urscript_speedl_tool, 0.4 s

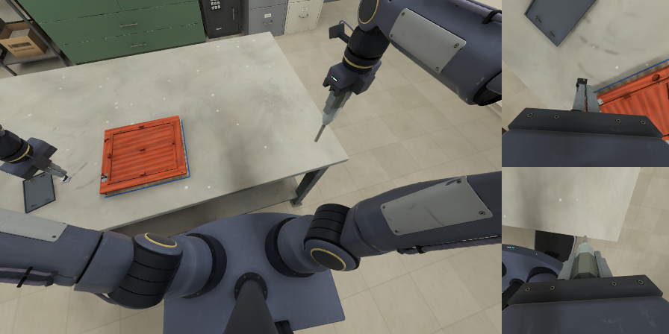R 224 380 378, -1 100 0, 86 1 51, 34. L -634 572 271, 0 100 0, 29 0 96, 2. Base. Camera 687, 0 89 46, 100 0 0

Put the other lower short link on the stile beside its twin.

speedl(in_tool([0.000, 0.000, 0.000, 0.00, 0.00, 0.00]), a=5) # right
rq_move(253) # right
speedl(in_tool([0.013, 0.150, -0.059, 0.00, 0.00, 0.74]), a=5) # left
rq_move(254) # left
set_base([0.000, 0.000, 0.000])
